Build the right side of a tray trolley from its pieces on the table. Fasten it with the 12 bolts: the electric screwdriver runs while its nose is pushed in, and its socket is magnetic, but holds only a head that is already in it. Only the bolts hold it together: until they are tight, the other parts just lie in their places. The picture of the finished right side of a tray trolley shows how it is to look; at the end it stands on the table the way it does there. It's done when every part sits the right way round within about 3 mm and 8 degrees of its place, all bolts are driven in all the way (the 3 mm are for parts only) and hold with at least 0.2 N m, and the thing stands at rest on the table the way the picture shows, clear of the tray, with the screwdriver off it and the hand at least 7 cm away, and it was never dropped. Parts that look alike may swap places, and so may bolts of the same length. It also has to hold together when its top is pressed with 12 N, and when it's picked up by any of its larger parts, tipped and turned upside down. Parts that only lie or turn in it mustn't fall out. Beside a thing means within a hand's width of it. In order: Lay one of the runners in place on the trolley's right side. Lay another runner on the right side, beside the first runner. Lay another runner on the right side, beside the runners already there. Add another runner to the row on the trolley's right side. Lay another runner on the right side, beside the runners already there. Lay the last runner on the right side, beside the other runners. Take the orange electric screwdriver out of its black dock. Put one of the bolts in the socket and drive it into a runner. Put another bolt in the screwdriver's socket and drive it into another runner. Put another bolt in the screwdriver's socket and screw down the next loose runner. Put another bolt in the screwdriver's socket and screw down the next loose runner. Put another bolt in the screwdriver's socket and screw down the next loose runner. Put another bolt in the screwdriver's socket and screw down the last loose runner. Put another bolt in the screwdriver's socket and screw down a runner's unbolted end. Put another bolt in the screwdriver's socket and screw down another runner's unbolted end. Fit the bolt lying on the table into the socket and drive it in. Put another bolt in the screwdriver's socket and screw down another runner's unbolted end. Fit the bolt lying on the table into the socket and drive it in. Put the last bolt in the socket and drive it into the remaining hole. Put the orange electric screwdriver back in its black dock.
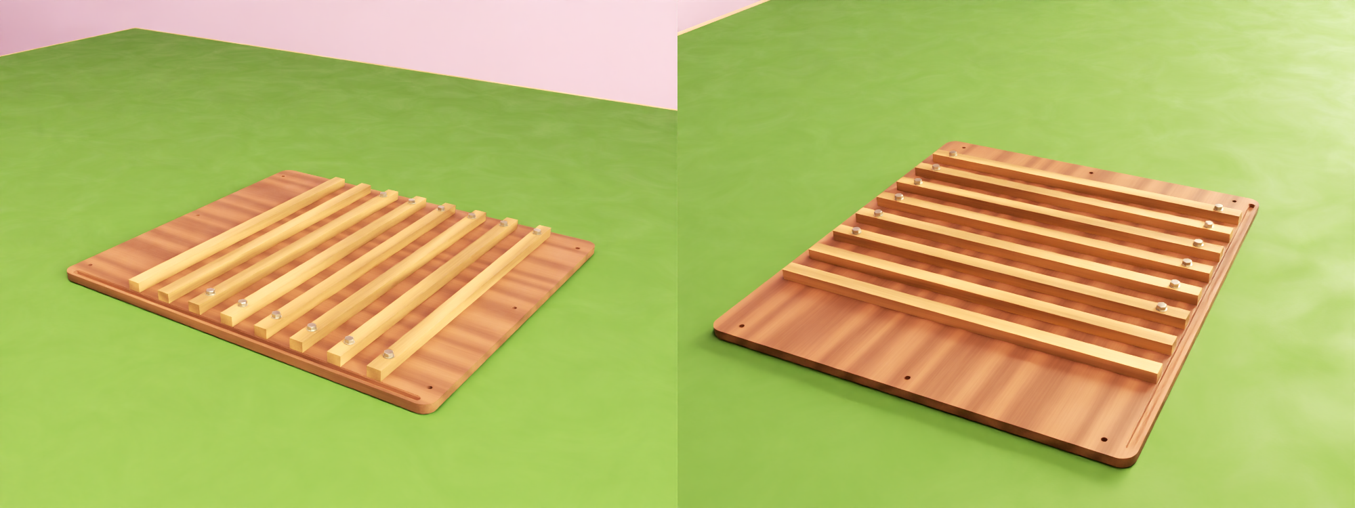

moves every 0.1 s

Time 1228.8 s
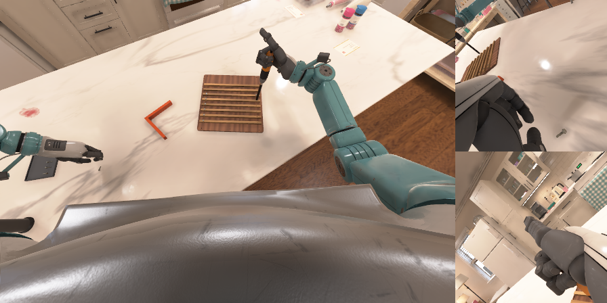C568 R518582357406493467467495594000t565595579i522538560m505536556e583592279 L382628292500600500403500478002t517466606i518440608m506457574e368557225 E496568

hold
R500504500
hold
hold
hold
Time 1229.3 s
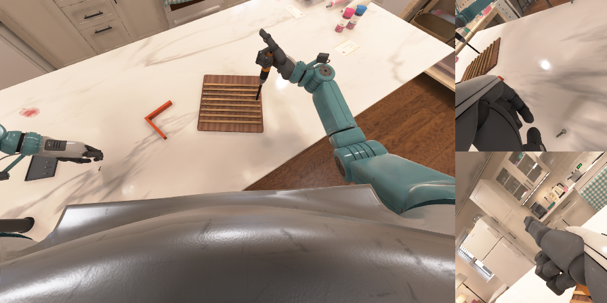C568 R518583357406494467467495594000t565595579i522538560m505536556e583592279 L382628292500600500403500478002t517466606i518440608m506457574e368557225 E496568

R500504500
hold
hold
hold
hold
